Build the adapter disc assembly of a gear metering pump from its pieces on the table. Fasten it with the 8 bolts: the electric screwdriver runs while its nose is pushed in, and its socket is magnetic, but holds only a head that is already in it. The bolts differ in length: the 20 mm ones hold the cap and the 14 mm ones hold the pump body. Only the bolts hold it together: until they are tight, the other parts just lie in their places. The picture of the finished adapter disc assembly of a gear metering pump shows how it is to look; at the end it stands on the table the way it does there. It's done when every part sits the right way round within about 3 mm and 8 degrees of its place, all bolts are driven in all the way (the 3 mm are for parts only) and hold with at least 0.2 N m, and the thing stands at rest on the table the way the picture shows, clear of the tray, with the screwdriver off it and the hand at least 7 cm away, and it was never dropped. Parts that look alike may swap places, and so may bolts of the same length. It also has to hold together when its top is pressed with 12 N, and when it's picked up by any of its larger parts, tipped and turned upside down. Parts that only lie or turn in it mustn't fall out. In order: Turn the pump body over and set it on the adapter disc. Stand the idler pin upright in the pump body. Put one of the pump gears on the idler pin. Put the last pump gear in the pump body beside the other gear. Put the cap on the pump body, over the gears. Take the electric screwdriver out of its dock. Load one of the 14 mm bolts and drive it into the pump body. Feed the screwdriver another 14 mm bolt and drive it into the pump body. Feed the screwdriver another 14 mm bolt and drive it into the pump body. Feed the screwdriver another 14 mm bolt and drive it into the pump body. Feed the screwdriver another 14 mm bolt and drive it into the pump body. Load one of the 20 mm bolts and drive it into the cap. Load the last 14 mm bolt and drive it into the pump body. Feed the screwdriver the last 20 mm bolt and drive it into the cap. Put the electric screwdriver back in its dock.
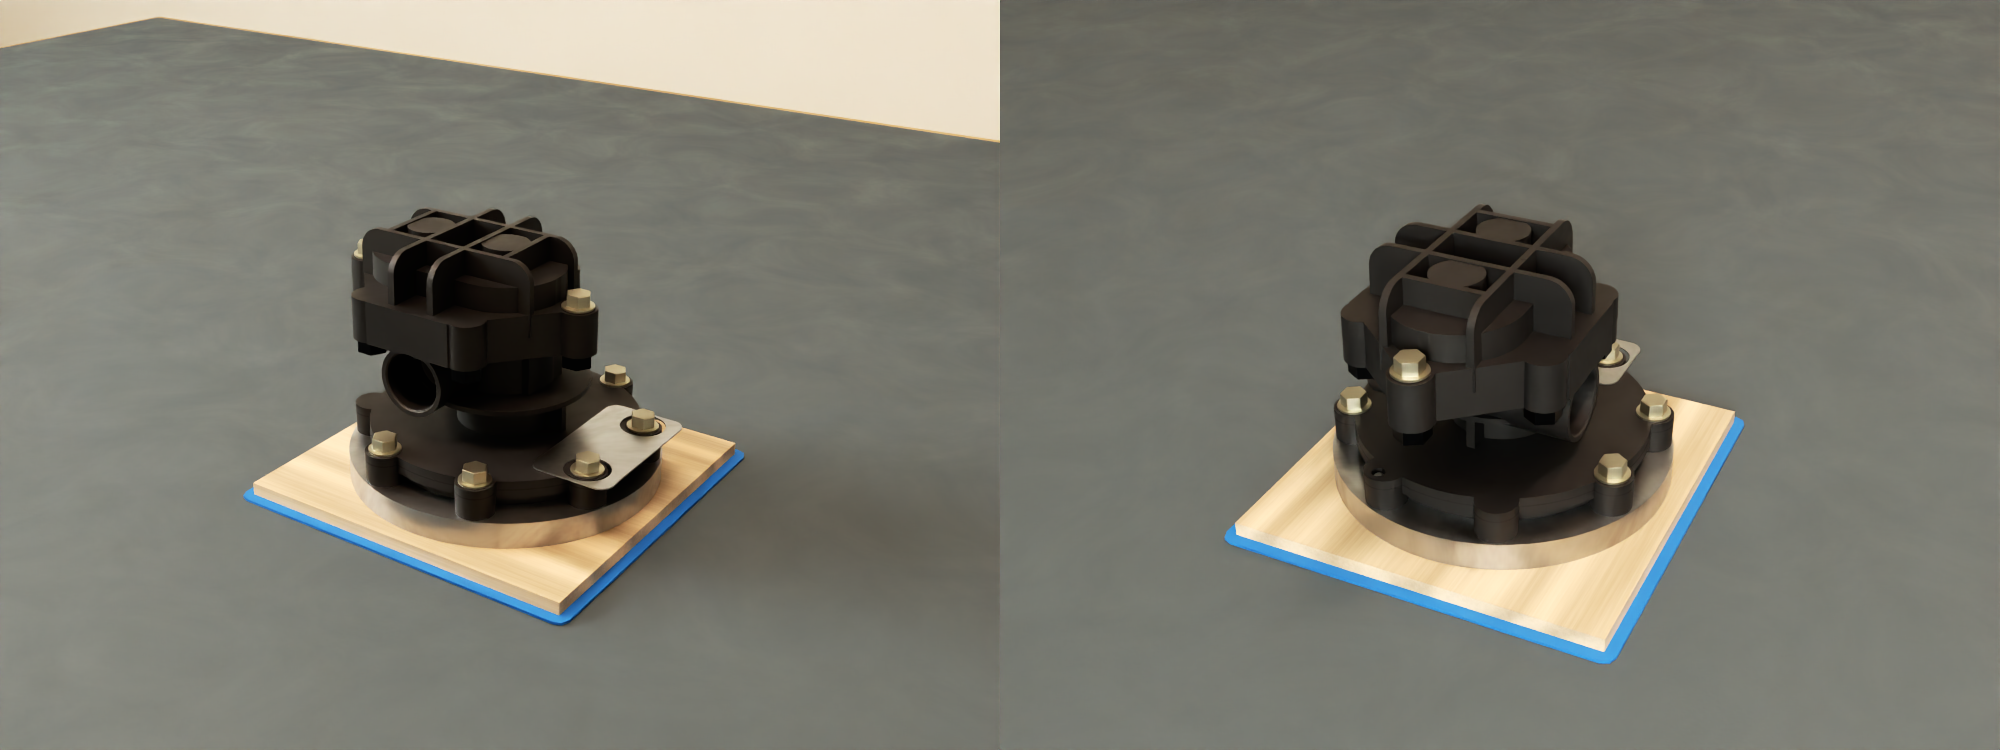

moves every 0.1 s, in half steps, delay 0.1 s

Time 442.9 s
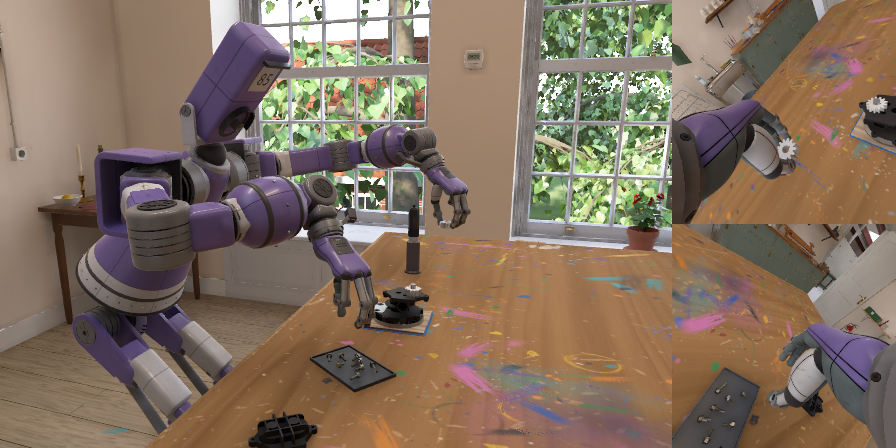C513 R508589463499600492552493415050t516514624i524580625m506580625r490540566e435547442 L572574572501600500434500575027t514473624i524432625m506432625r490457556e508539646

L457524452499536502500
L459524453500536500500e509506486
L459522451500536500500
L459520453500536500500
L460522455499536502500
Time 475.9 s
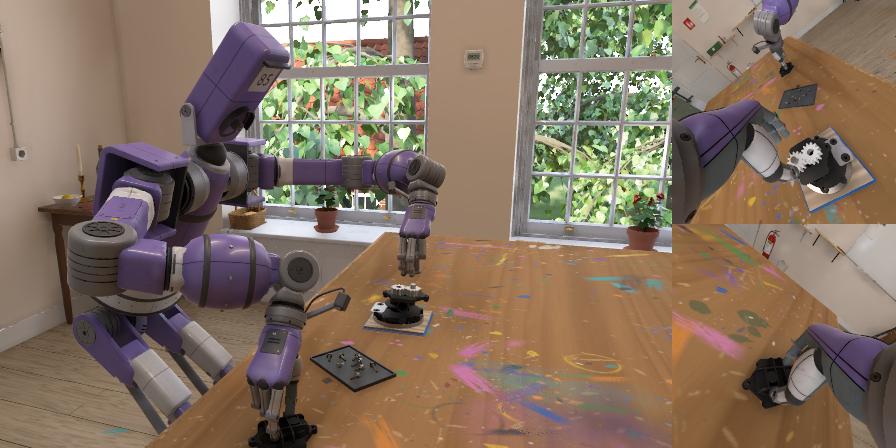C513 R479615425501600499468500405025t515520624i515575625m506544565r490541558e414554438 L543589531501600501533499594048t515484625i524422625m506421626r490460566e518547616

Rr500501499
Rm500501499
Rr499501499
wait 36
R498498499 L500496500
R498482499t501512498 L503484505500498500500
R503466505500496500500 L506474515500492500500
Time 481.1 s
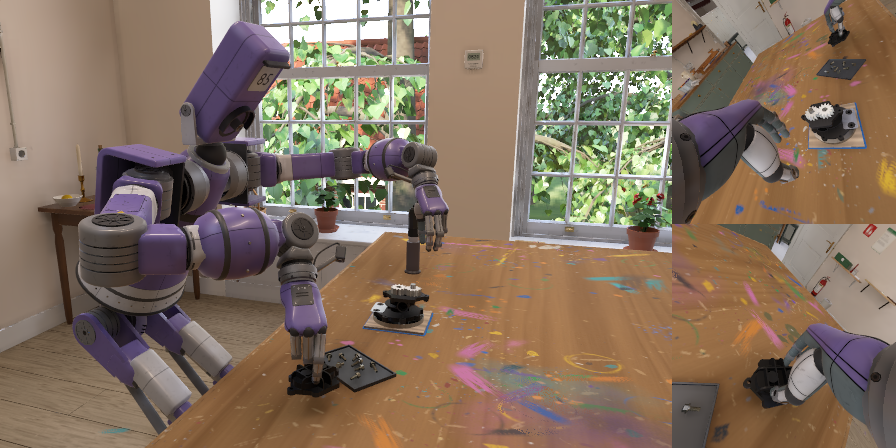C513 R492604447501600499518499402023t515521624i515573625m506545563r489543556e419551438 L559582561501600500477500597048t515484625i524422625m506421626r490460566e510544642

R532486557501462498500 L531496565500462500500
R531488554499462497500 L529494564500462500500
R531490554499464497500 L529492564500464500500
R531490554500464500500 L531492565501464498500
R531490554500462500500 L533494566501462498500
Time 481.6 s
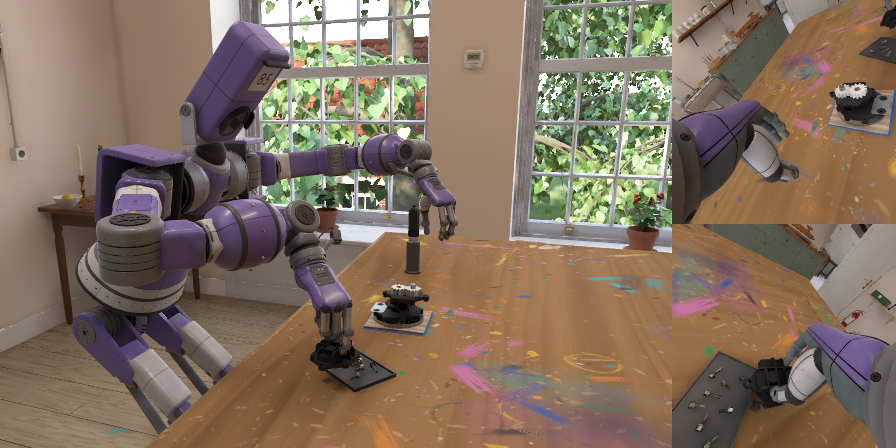C513 R501600462503600499550498414023t515521624i515573625m506545563r489543556e425551440 L567580578500600500446500584048t515484625i524422625m506421626r490460566e504542651

R529490554501464498500e522492505 L531494565500464500500
R529490554499464497500 L531492565500464500500e484490518
R528490556498462499500e523496507 L533490568500462500500
R527490553500462500500 L535490566500462500500
R527492553500462500500 L534496568500462500500
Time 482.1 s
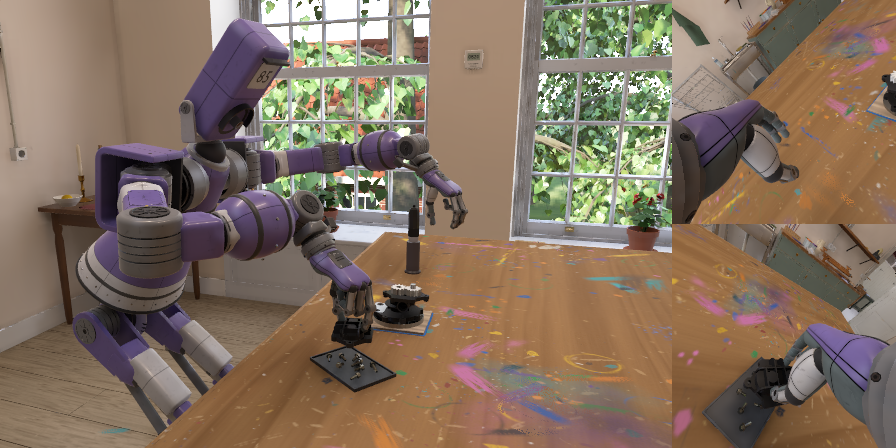C513 R509597477504600499577496436023t515521624i515573625m506545563r489543556e432549442 L576578596501600500420501560048t515484625i524422625m506421626r490460566e499541657

R531484552499464497500 L534488564501466498500e493490508
R532488555499464497500e530494512 L530494562500468500500
R532488555501464498500 L526496550500474500500
R532488555500462500500 L518498533501480498500
R531488554498464499500 L508500515
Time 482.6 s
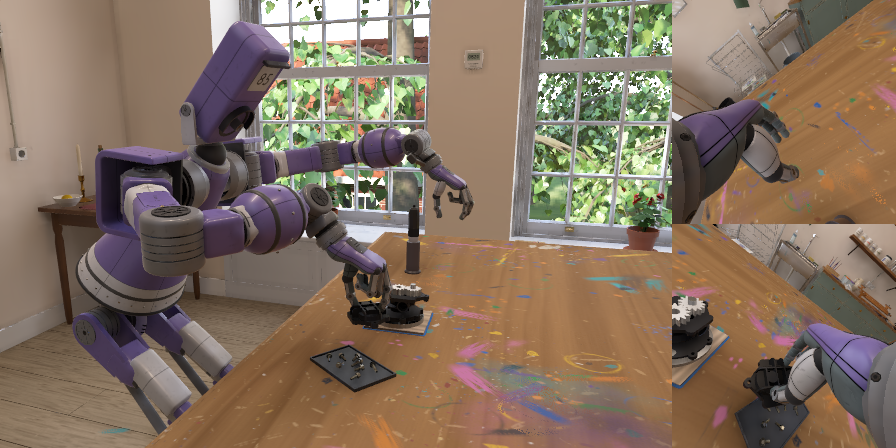C513 R518594492505600500594495467023t515521624i515573625m506545563r489543556e439549445 L585576613500600499405501533048t515484625i524422625m506421626r490460566e498540659

R529488552499464497500 L503500505502498501500
R531488554499464497500e530490516 L500500500
R532488555498464499500
R534490556498464499500
R534488556501462498500
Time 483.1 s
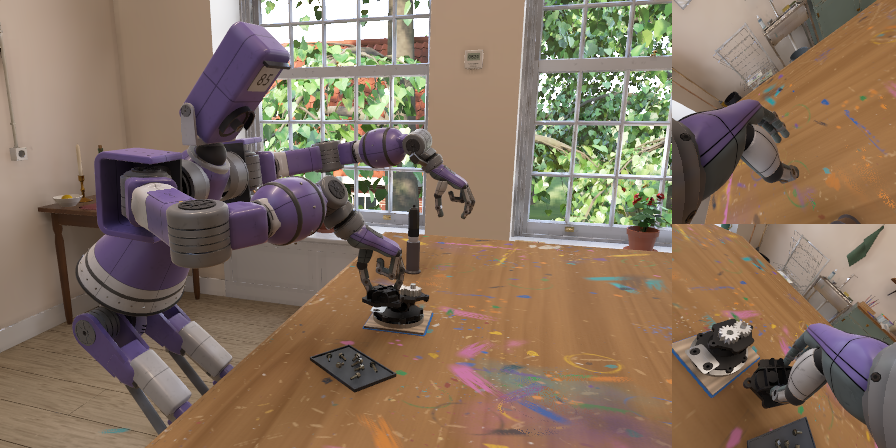C513 R526591507505600499600495501023t515521624i515573625m506545563r489543556e449548450 L586576615500600500404500528048t515484625i524422625m506421626r490460566e498540658

R532490555501462498500
R532490557498464499500
R530490556498464499500
R528488556499464497500e534490532
R527490553499466497500
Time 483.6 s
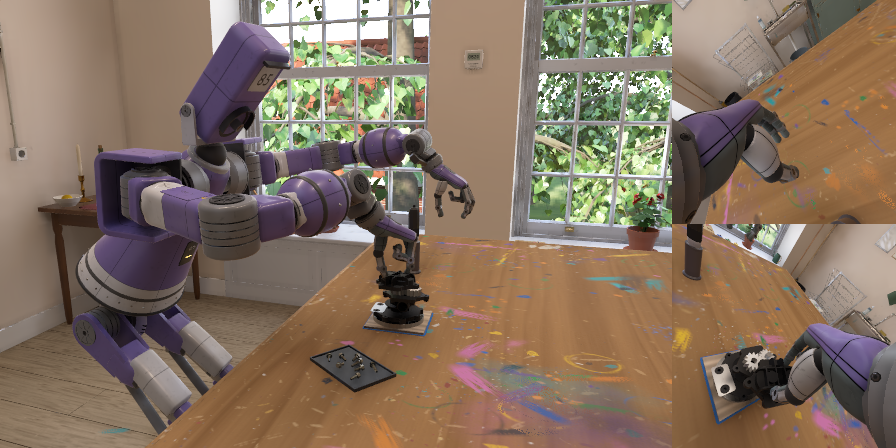C513 R535588522506600500593494536023t515521624i515573625m506545563r489543556e459547458 L586576615500600500404500529048t515484625i524422625m506421626r490460566e498540658

R526494549499468497500
R517510531498480499500
R508520513500492500500
R501516503
hold
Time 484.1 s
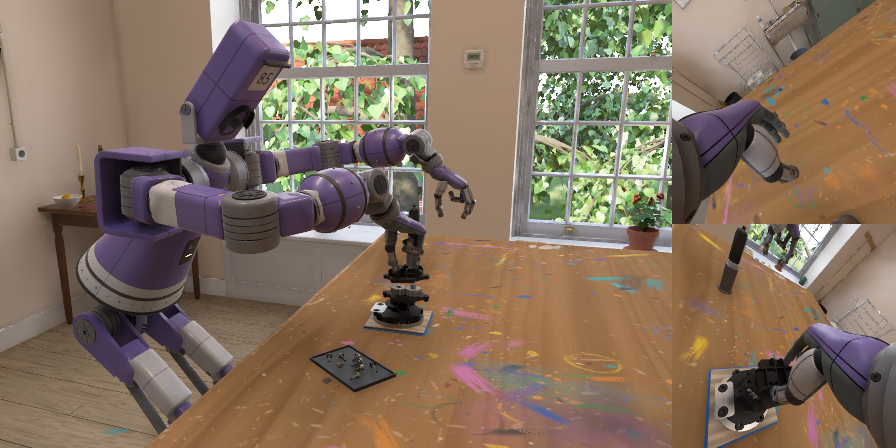C513 R541589532507600500583494556023t515521624i515573625m506545563r489543556e466547465 L586577615500600500404500529048t515484625i524422625m506421626r490460566e498540658

hold
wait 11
Rt499510498
hold
hold
hold
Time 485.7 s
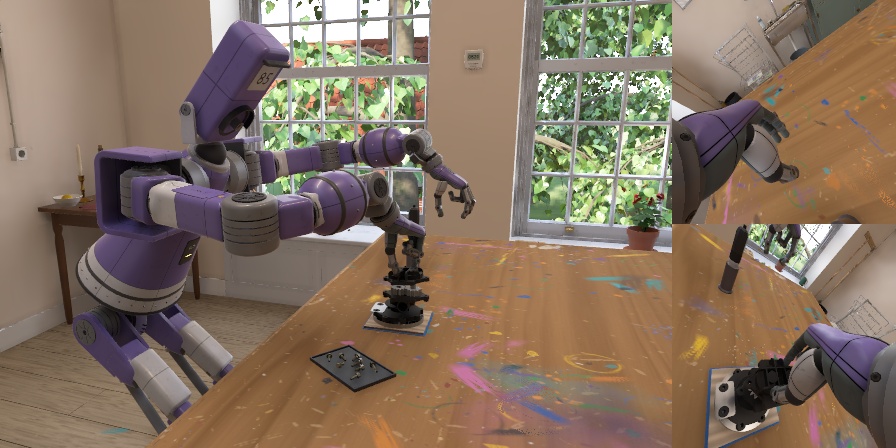C513 R541590532507600500583494556023t515521624i515573625m506545563r489543556e466548464 L586576615500600500404500529048t515484625i524422625m506421626r490460566e498540658

hold
Rt501510498
hold
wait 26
R500500500500498500500
R500506500504492501500
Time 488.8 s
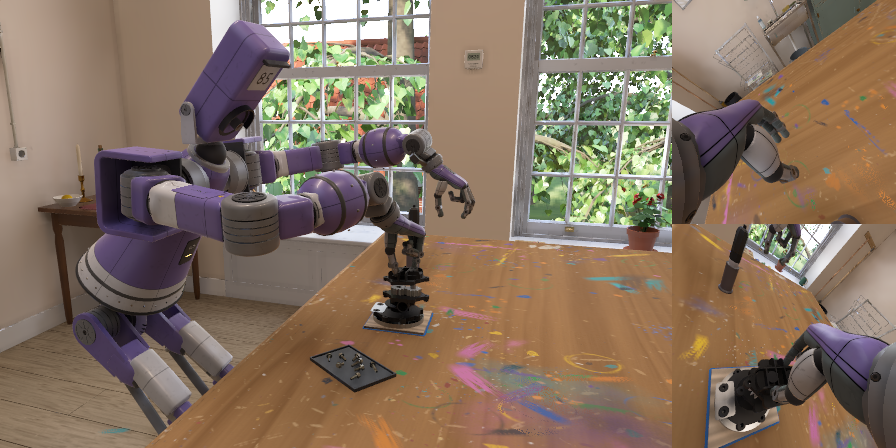C513 R541590532507600500583494556023t515521624i515573625m506545563r489543556e466548464 L586576615500600500404500529048t515484625i524422625m506421626r490460566e498540658

R501512498508486502500
R501514496508488502500
R501512498
R500510500
R499508502
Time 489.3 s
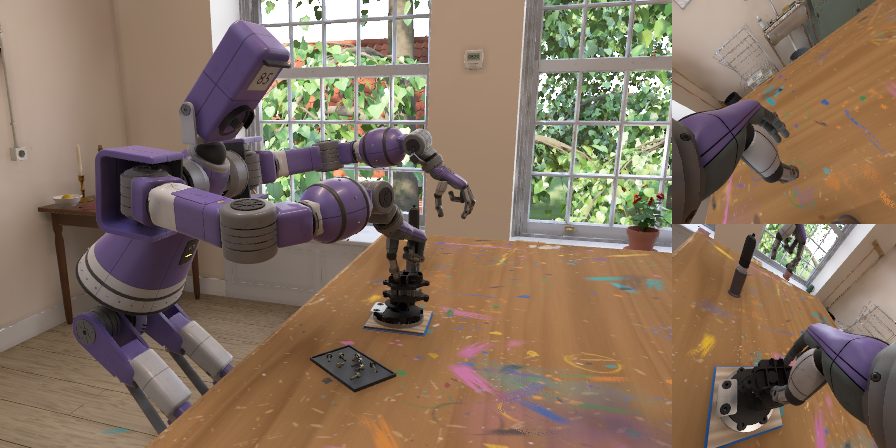C513 R541592532506600505578492562023t515521624i515573625m506545563r489543556e465551464 L586576615500600500404500529048t515484625i524422625m506421626r490460566e498540658

R499506502
R500506500
R502506501501500504500
R504504499502500507500t501511498i502489498
R504504499501500509500t500506499i500495499
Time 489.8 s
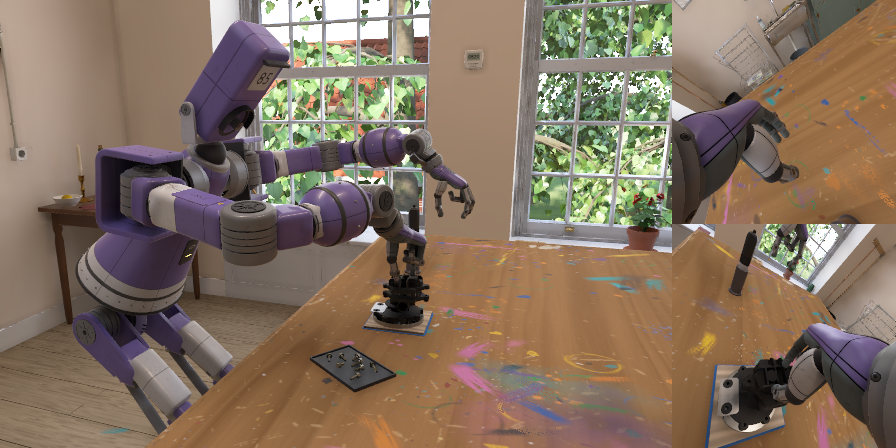C513 R541594532504600505578493562017t515525623i515568624m506545563r489543556e465552464 L586576615500600500404500529048t515484625i524422625m506421626r490460566e498540658

R505506497503502509500t500504500i500498500
R504508499504502508500t500502500i500499500m500500502r501500501
R503510499503500505500t500501500i501501500m500499503r501499503
Rt499500500i500502500m500499504r500499504
Ri500502501m500499504r500499504
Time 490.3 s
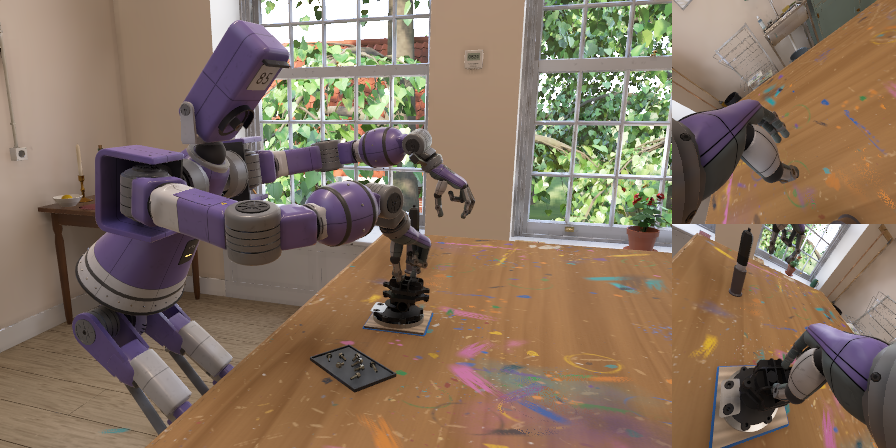C513 R542595532498600508579497561016t516525624i515568624m506545564r490543557e466552466 L585576615500600500404500529048t515484625i524422625m506421626r490460566e498540658

Rt499500500i500502501m500499504r500499503
Rm500500503r500499503
Rt499500500m500500503
hold
Ri500501500m500500501
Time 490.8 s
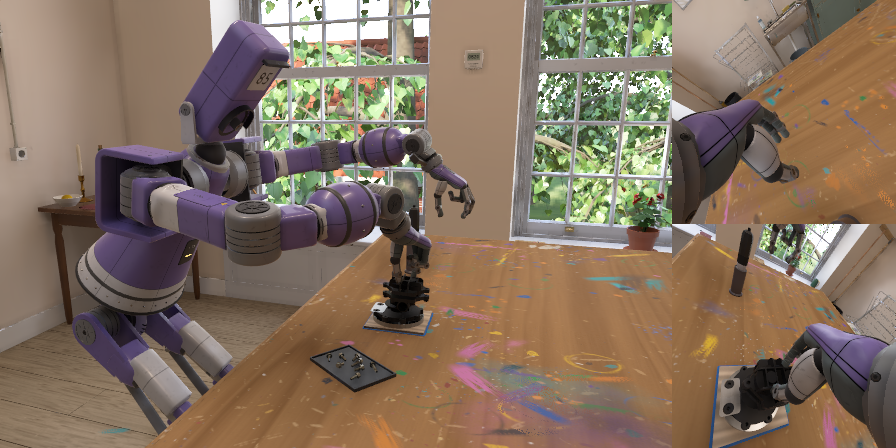C513 R542595532498600508579497561017t516524624i516568625m506544570r490541562e466552466 L585576615500600500404500529048t515484625i524422625m506421626r490460566e498540658

Rt501500500i500501500m500500499r500500499
Rt500499500
Rt500498500i500503500
Rt500497500i500504500m500500499
Rt500496500i500506501
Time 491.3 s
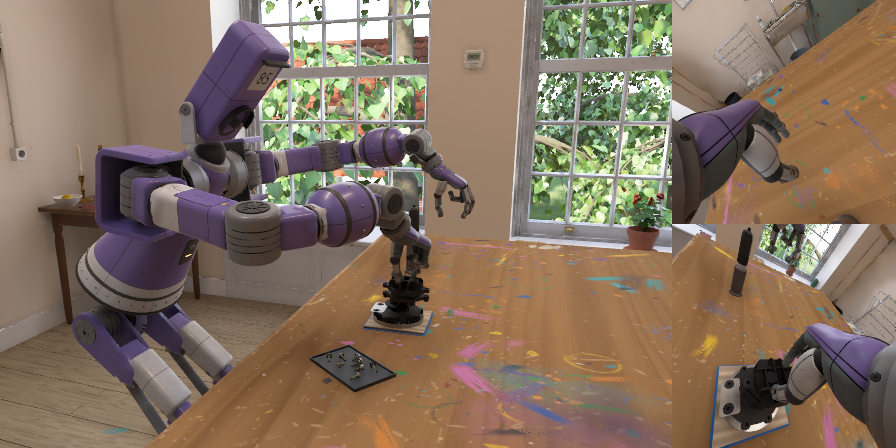C513 R542595532498600508579497561018t516523624i516568624m506543570r490541562e466552466 L586576615500600500404500529048t515484625i524422625m506421626r490460566e498540658

Rt499489500i499514501m500500502r500500502
R499506502t499485500i499519501m500500504r500500503
Rt499485501i500520501r500500503
Rt500495500i500506500m500500503r500500502
Rt500501500i500498500
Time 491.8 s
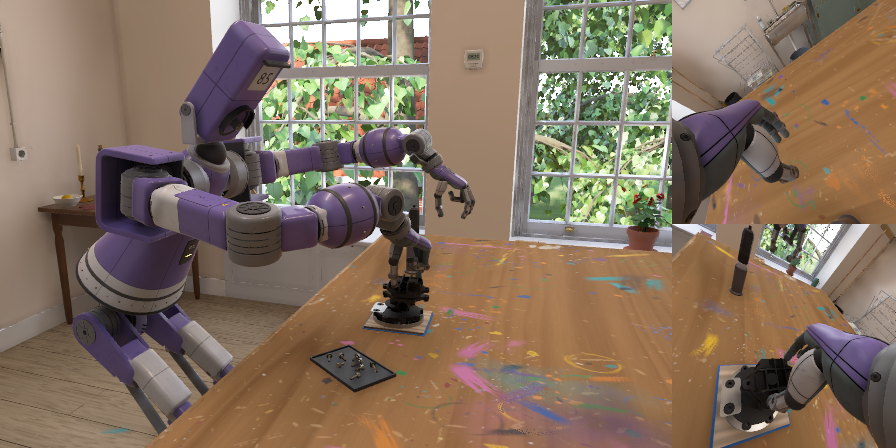C513 R542596532497600508579497561044t515507624i515588625m506543573r490541565e467553466 L586576615500600500404500529048t515484625i524422625m506421626r490460566e498540659

Ri500495500r500500501
hold
hold
R500492500
R501480498
R506472494e504478499
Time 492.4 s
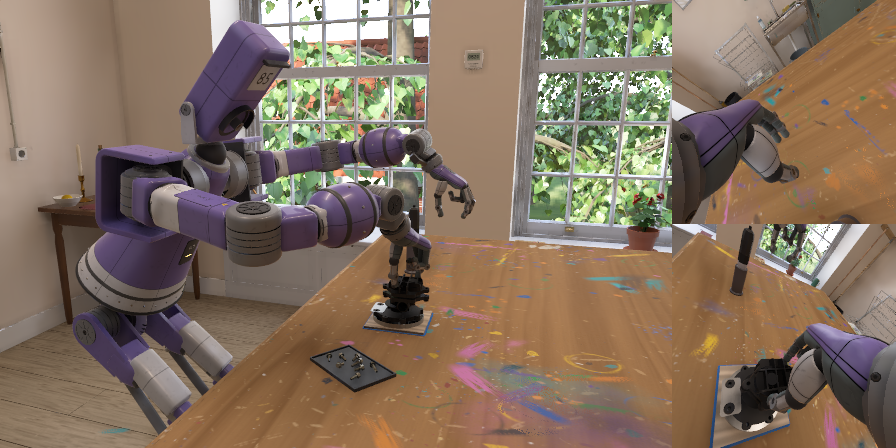C513 R542595532497600508579497561039t515510624i515584625m506543574r490541566e467552466 L586576615500600500404500529048t515484625i524422625m506421626r490460566e498540658

R513470485
R515474480
R513480481
R508488488
hold
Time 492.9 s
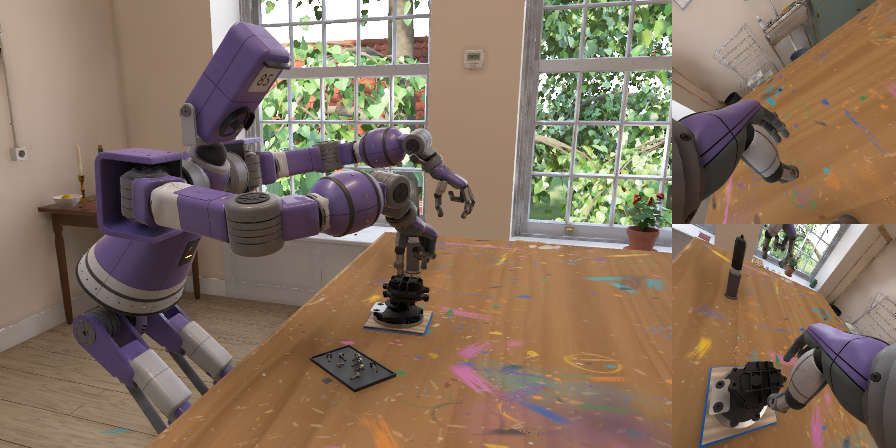C513 R545588528497600508579497561039t515510624i515584625m506543574r490541566e467548466 L586576615500600500404500529048t515484625i524422625m506421626r490460566e498540658

R503500499
hold
R500500500
hold
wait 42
R497502503498500499500
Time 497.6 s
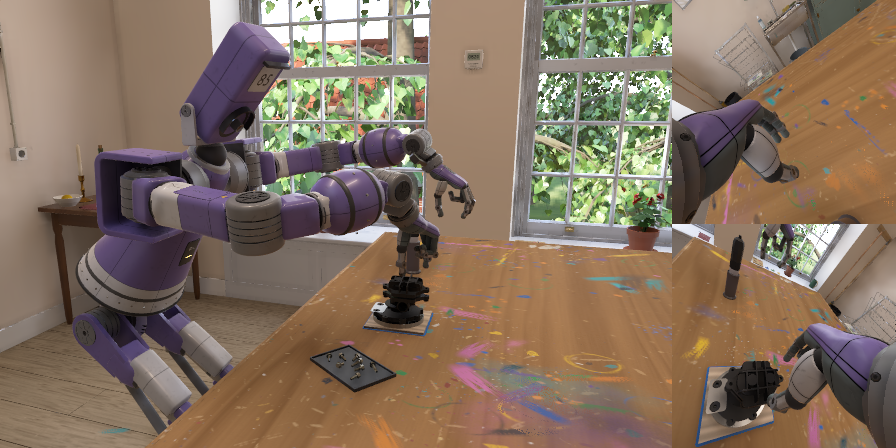C513 R545588527497600508579497561039t515510624i515584625m506543574r490541566e467548466 L586576615500600500404500529048t515484625i524422625m506421626r490460566e498540658

R487510515492500498500
R482518523489500494500
R485522520491500495500
R492526512494500498500
R496528505
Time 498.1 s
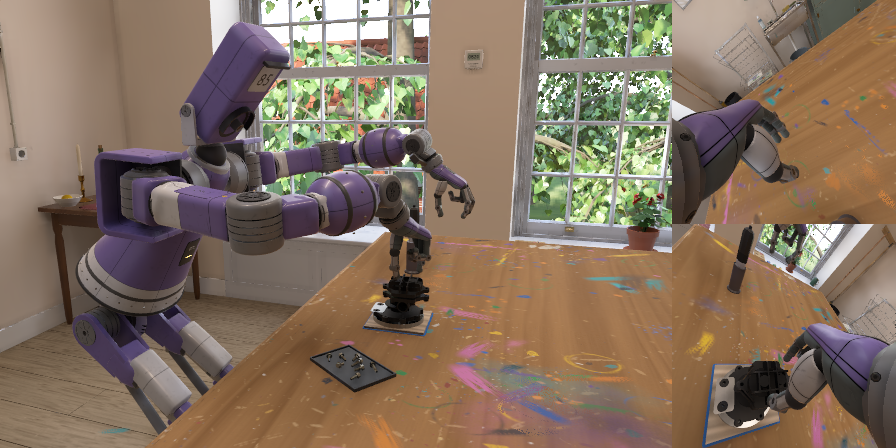C513 R542592531500600501579499561039t515510624i515584625m506543574r490541566e467548466 L586576615500600500404500529048t515484625i524422625m506421626r490460566e498540658

R497524501
R500514500
R501508498
R500506500
R500506500
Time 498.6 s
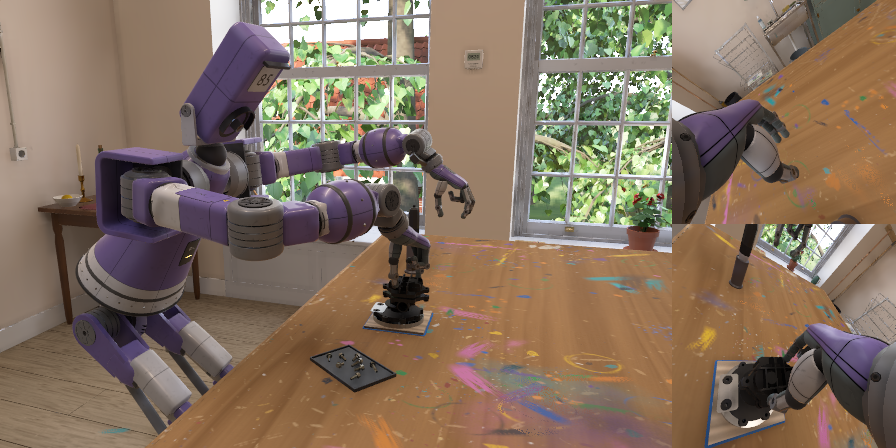C513 R542596531500600501579499561039t515510624i515584625m506543574r490541566e467550467 L586576615500600500404500529048t515484625i524422625m506421626r490460566e498540658

R500506500
R500506500
R500506500
R498506499
R498506499
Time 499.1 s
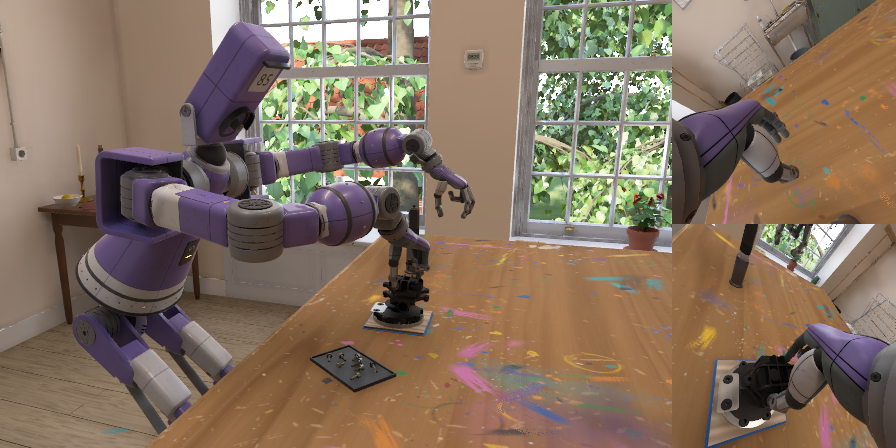C513 R542597532501600501579499561039t515510624i515584625m506543574r490541566e467551467 L586576615500600500404500529048t515484625i524422625m506421626r490460566e498540658

hold
Rt500501501
hold
hold
R501502498i500499500
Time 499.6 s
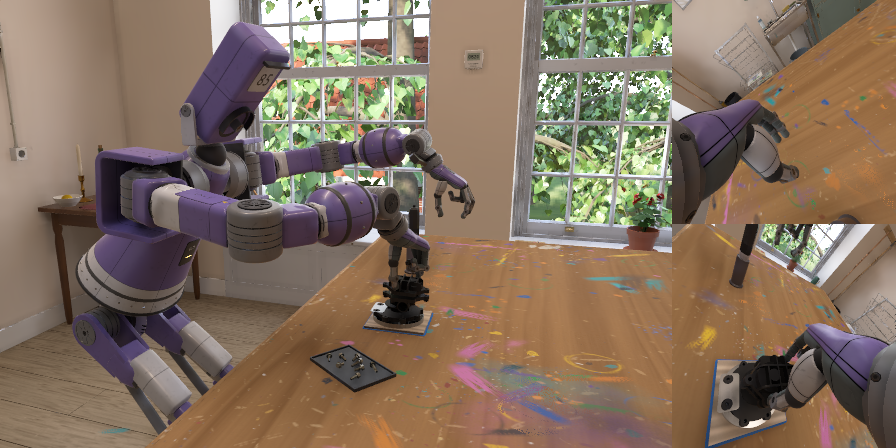C513 R542597532501600501579499561038t515510625i515584625m506543574r490541566e467551466 L586576615500600500404500529048t515484625i524422625m506421626r490460566e498540658

R501490498
R501474496
R506458494e502472501
R512454489
R516468484
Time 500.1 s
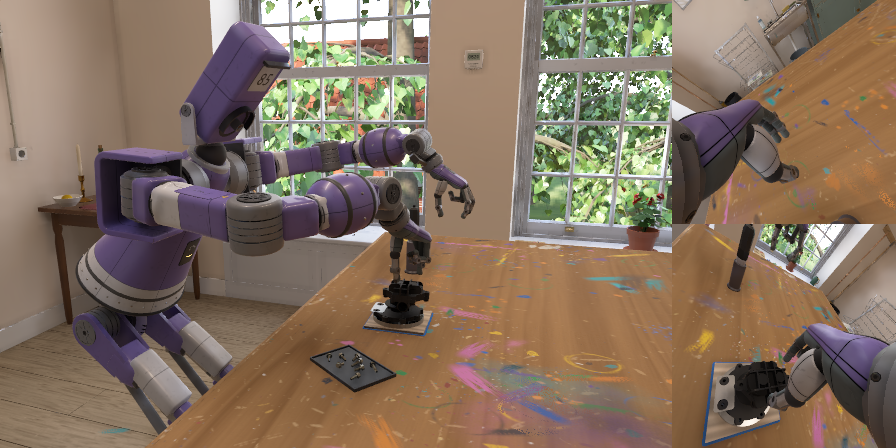C513 R543591530500600501579499561037t515511625i515583625m506543574r490541566e467548466 L586576615500600500404500529048t515484625i524422625m506421626r490460566e498540658

R514486482
R508494488
hold
hold
hold
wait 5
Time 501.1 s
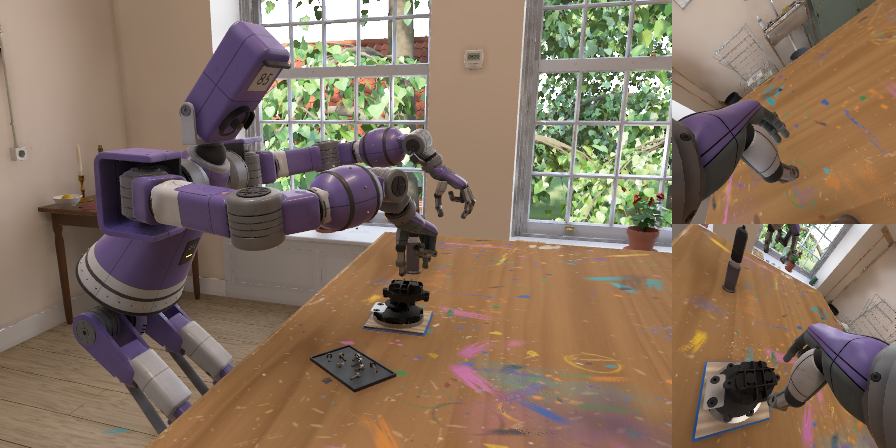C513 R545588527500600501579499561037t515511625i515583625m506543574r490541566e468546467 L586576615500600500404500529048t515484625i524422625m506421626r490460566e498540658

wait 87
Lm500501500
L496486501500498500500t500501500m501500500
L491468501500496500500t501500500
L487448502500494500500t500502500i500498500m500498500
L480432504502490501500t500501500i500499500m500499500
L465436510503484499500t500505500i500496500m500496500
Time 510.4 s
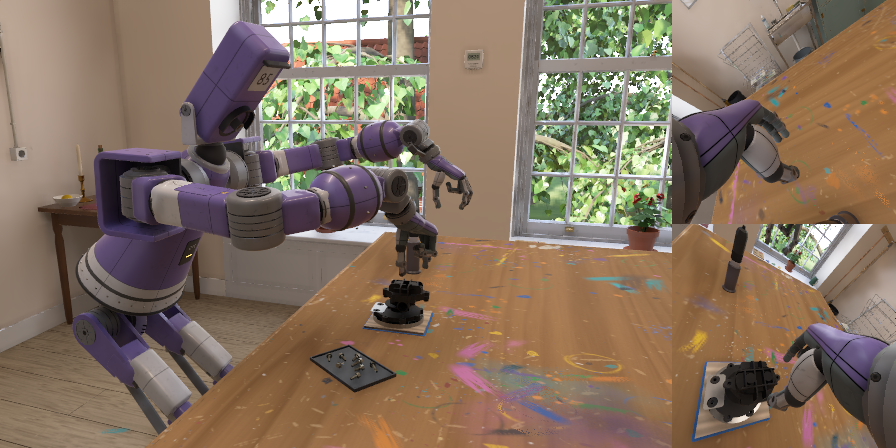C513 R545588527500600501579499561037t515511625i515583625m506543574r490541566e468546467 L583568615500600500403500525050t515485625i524421625m507421626r490460566e498538659

L448456517502478501500t500501500i500499500m500499500
L436476521504472501500t500504500i500496500m500496500
L431492524506468502500t500503500i500497500
L434510522504468499500
L439526518504472499500
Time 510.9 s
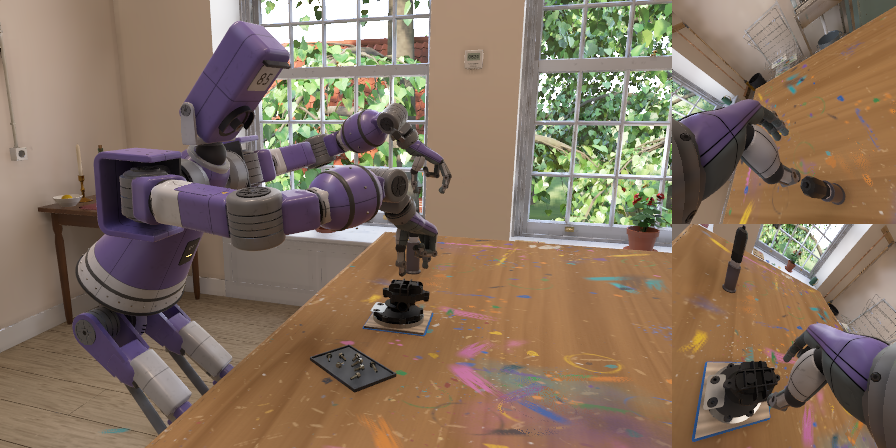C513 R545588527500600501579499561037t515511625i515583625m506543574r490541566e468546467 L568560620501600504400501501058t515490625i524417625m507417626r490460566e491537665

L454534512504480501500
L470534507501486503500
L484524503501492503500
hold
hold
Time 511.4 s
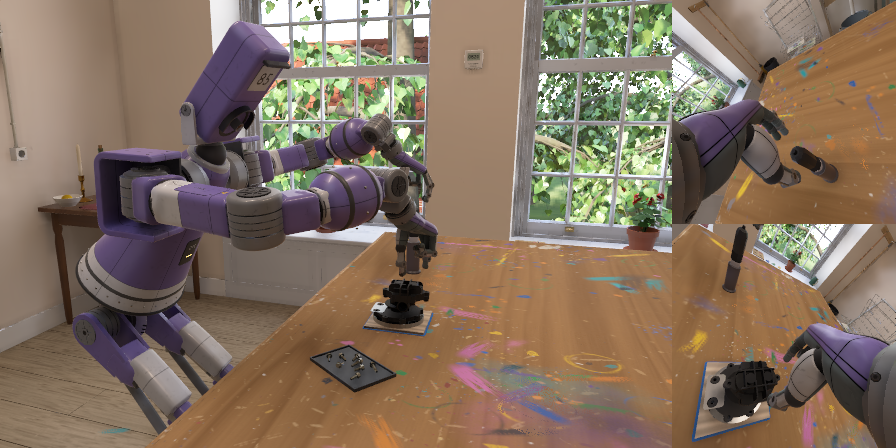C513 R545588527500600501579499561037t515511625i515583625m506543574r490541566e468546467 L559567623500600506401501486060t515490625i524416625m507416626r490460566e484540670

hold
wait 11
L503512499
L505530497
L505548497
L501560498
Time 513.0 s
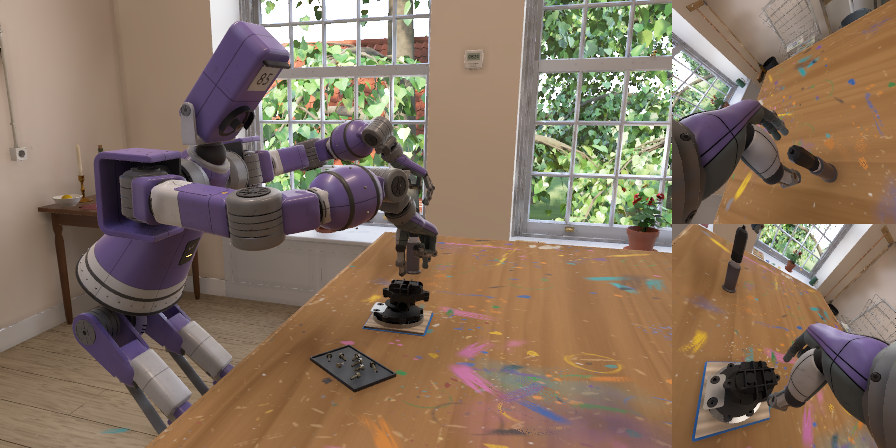C513 R545588527500600501579499561037t515511625i515583625m506543574r490541566e468546467 L559570623499600506401500486060t515490625i524416625m507416626r490460566e484540670

L498568499
L501570498
L501560498
L501548498
L500530500
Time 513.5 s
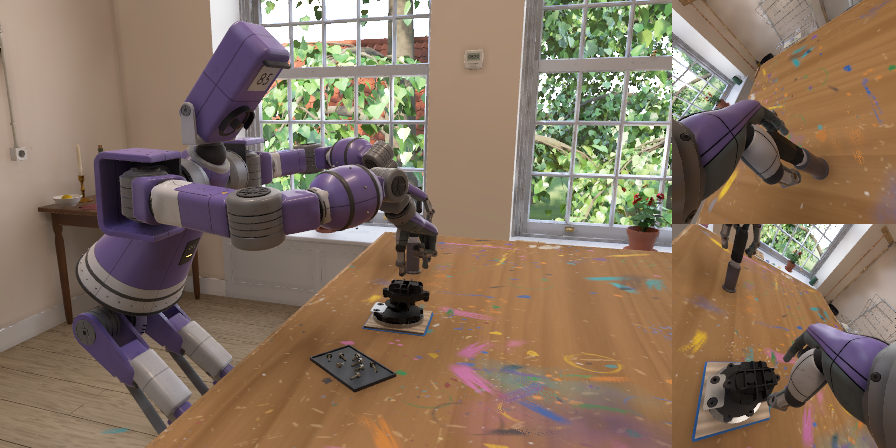C513 R545588527500600501579499561037t515511625i515583625m506543574r490541566e468546467 L559587622499600506401500486060t515490625i524416625m507416626r490460566e483543671

hold
hold
hold
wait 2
L502504501
L502506501
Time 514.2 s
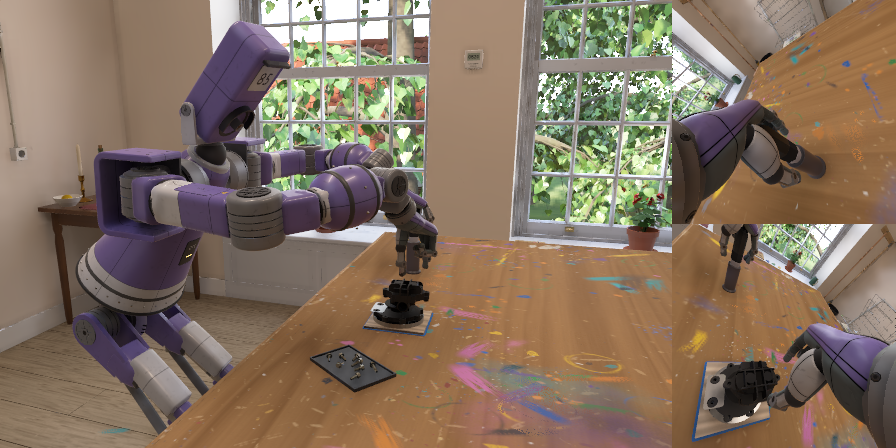C513 R545588527500600501579499561037t515511625i515583625m506543574r490541566e468546467 L559591622500600506401500486060t515490625i524416625m507416626r490460566e483544671

L500508500
L500506500
L500506500
L500506500
hold
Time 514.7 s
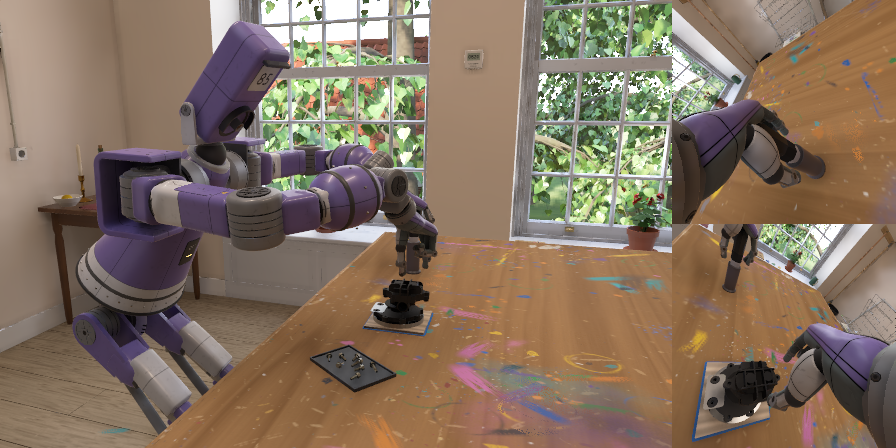C513 R545588527500600501579499561037t515511625i515583625m506543574r490541566e468546467 L560592622500600506401501486060t515490625i524416625m507416626r490460566e483544671

hold
L500500500
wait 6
Lt500494500i500506500m500506500
Lt500489500i500511500m500512500
Lt500488500i500512500m500512500
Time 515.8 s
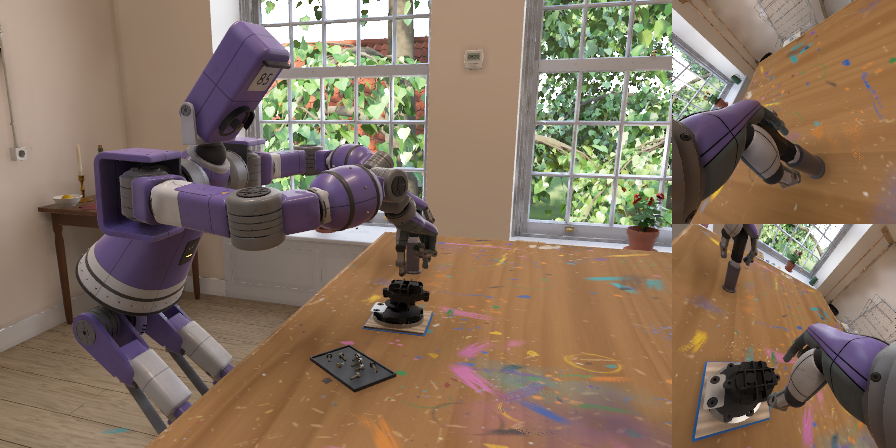C513 R545588527500600501579499561037t515511625i515583625m506543574r490541566e468546467 L560592622500600506401500486058t515490625i524417625m507417626r490460566e483544671

Lt500489500i500512500m500513500
Lt500490500i500512500m500512500
Lt500489500i500505500m500506500
Lt500496500i500501500m500501500
Lt501492497i499506498m499506497r500500499
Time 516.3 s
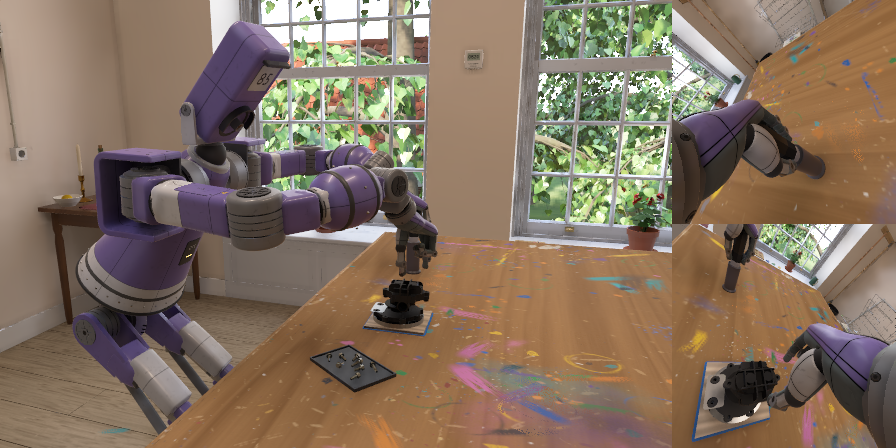C513 R545588527500600501579499561037t515511625i515583625m506543574r490541566e468546467 L560592622500600506401501486026t515474625i524434626m507434626r490460566e483544671

Lt503475491i498515496m499515494r500500497
Lt505462482i497522492m499522490
Lt505458479i496524491m499523489r500500497
Lt506457478i496524490m499523489r500500497
Lt505458479i496524491
L500500500t505461481i497523491m498521490r500500497
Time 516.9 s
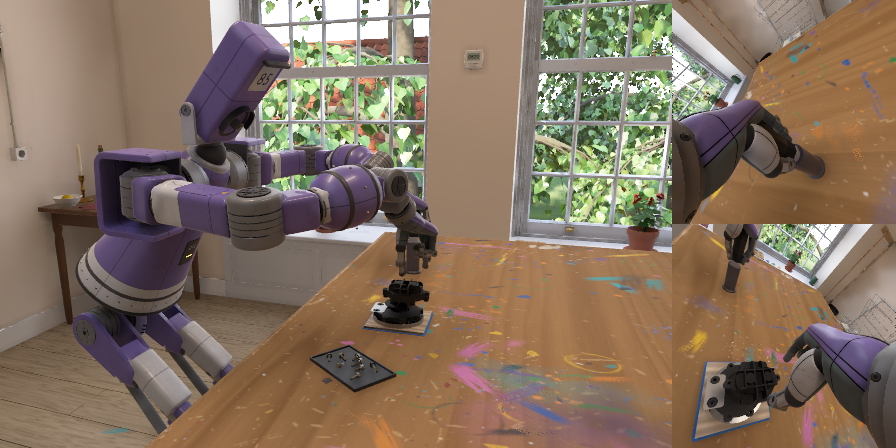C513 R545588527500600501579499561037t515511625i515583625m506543574r490541566e468546467 L560592622500600506401500486022t515472624i524435625m507436625r490460562e483544671

Lt504464484i496519493m496519491r500499497
Lt505469488i496516495m497517493
Lt505473490i496514495m499515494r500499497
L500498500t505477492i496512496m499512495
L500484500t504479493r500499498
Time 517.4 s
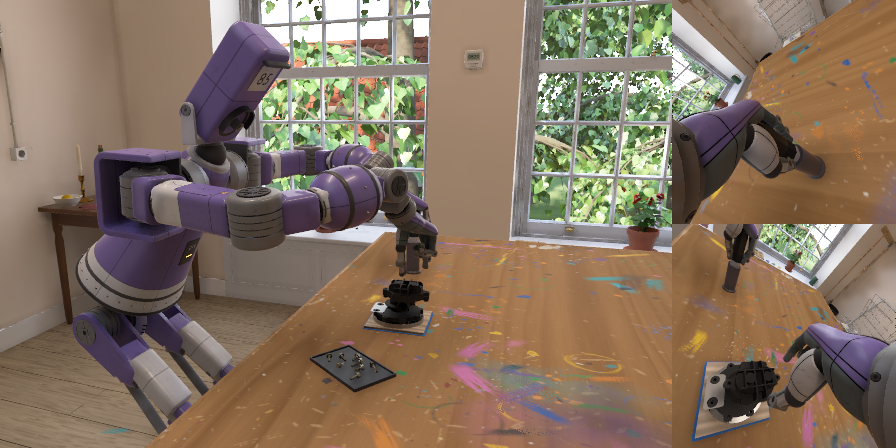C513 R545588527500600501579499561037t515511625i515583625m506543574r490541566e468546467 L560592622500600506401501486022t514472624i525435626m507436626r490459558e483544671

L499462502
L501436503t503474491i498515495m499513494r500498499
L501418504t504470489i498517495m499515494
L499414502t504469488i497517494m499515493
L498416499t504468488i497518494
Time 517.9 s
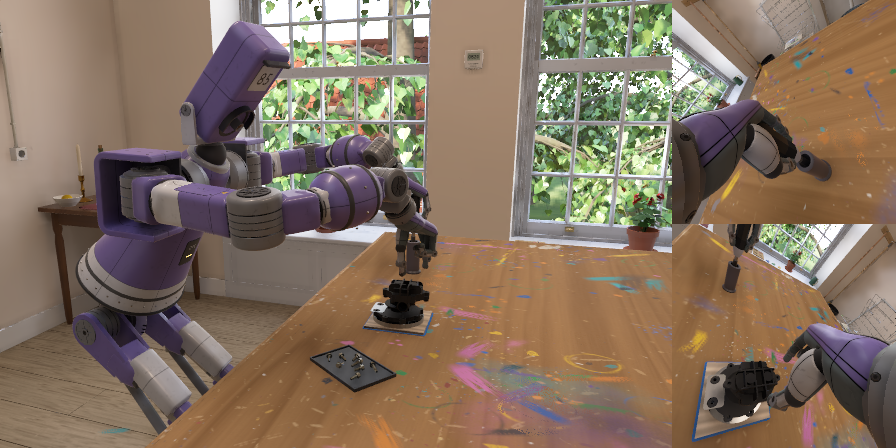C513 R545588527500600501579499561037t515511625i515583625m506543574r490541566e468546467 L560580623500600506401501486022t515473624i525435626m506436625r490457556e483542671

L498430499t504469488i497517494
L498450499m499514494
L500472500t503470489
L500488500t503471489i497516494
hold
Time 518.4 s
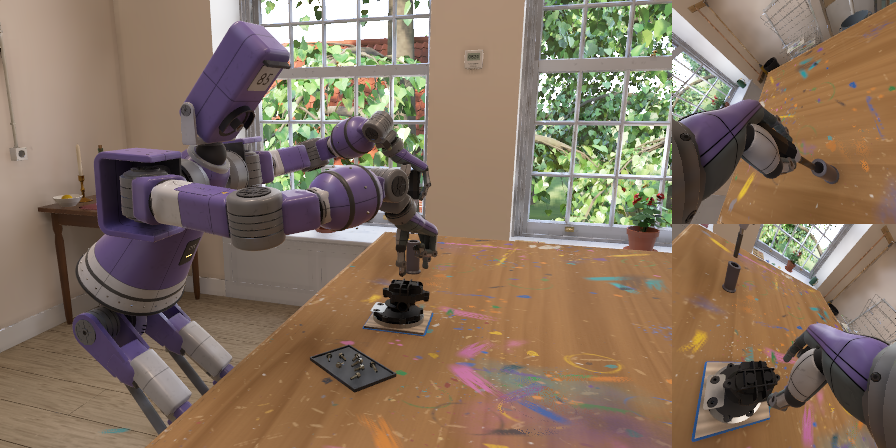C513 R545588527500600501579499561037t515511625i515583625m506543574r490541566e468546467 L559565623500600506401501486022t515473624i525435626m505437625r490457556e486540669

Lm500513495
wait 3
Lt503471490
Lt503472490i497516495
hold
hold
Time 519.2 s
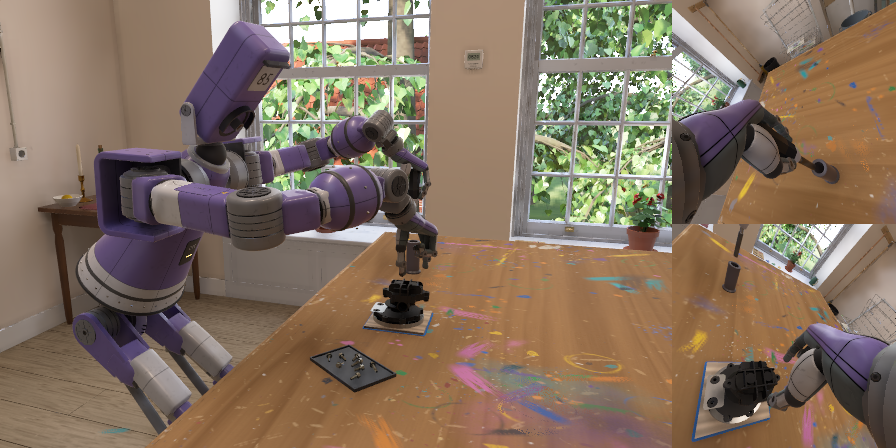C513 R545588527500600501579499561037t515511625i515583625m506543574r490541566e468546467 L559564623500600506401500486022t515473624i524435625m505437626r490457556e486540669

Lt502472490
Lt502473491m501512495
Li497515495
Lt502474491
Lm499512495
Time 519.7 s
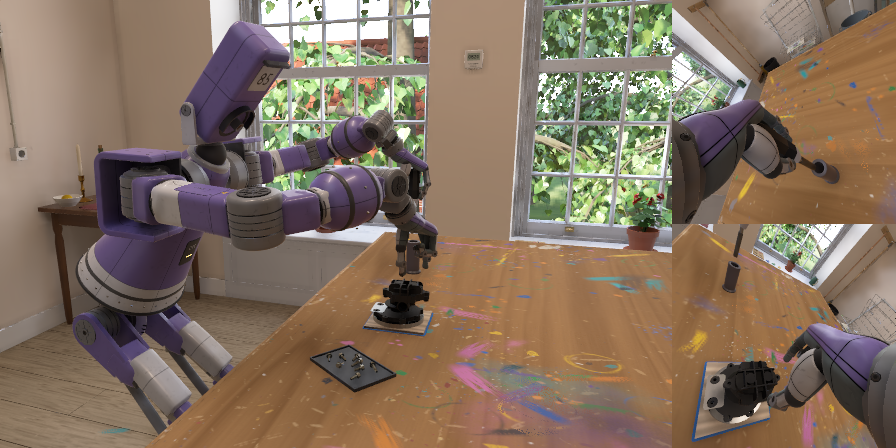C513 R545588527500600501579499561037t515511625i515583625m506543574r490541566e468546467 L559564623500600506401500486023t514473624i524436626m507437626r490457556e486540669

Lt503474491i498514495
Rt500497500i500504501
Rt500490500i500511501
Rt500483500i500518500 Lt504474491
Rt500481498i500517498
Rt500486498i500511498
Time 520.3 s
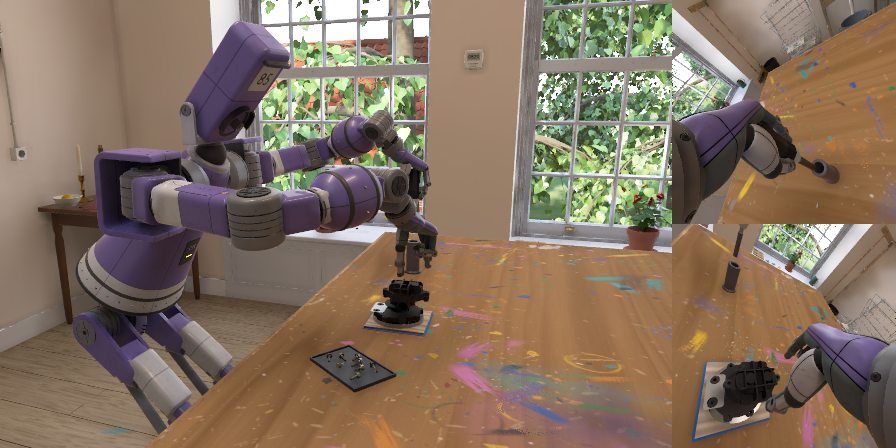C513 R545588527500600501579499561053t515501625i515594626m506543574r490541566e468546467 L559564623500600506401500486022t514473624i524436625m506437626r490457556e486540669

hold
hold
hold
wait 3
Lm500511495
hold
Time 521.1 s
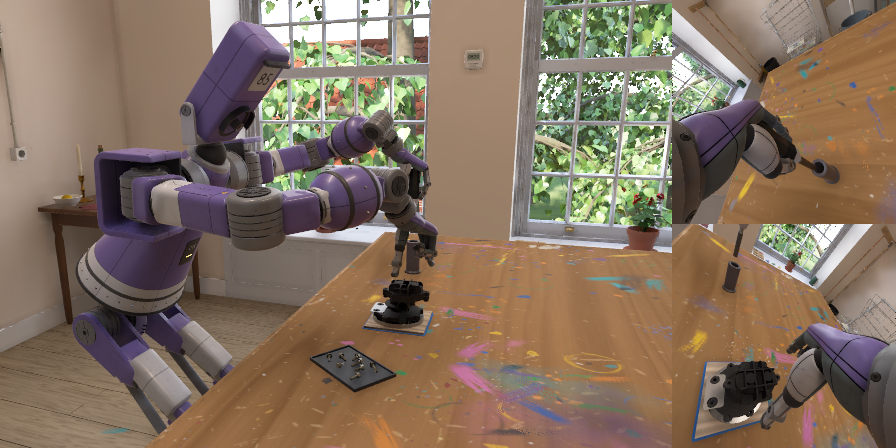C513 R545588527500600501579499561071t515487623i515604624m506543574r490541566e468546467 L559564623500600506401500486022t514473624i524436625m506437626r490457556e486540669

hold
hold
Rt500503501i500499500 Lt504474491
R496492492500502500500
R491486482500504500500t500507501i500498500 Lt505474491
R480494460500512500500t500508501i500496500 L500498500
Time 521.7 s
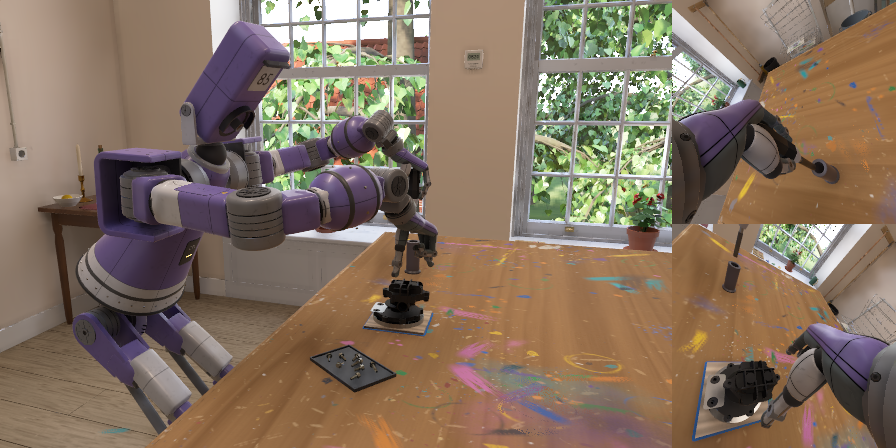C513 R545587527500600501579500561067t515489623i515600625m506543574r490541566e467546466 L559564623500600506401500486023t514473624i524436625m507437626r490457556e486540669

R468506437500518500500t500508500i500492499
R462514422500522500500t500509500i500494499 Li497515495
R460516417500524500500t500510495e438502444
R460516417500524500500t500512488i500494490 Lt503473491e497496501
R460516415499524502500t501512483i501489483
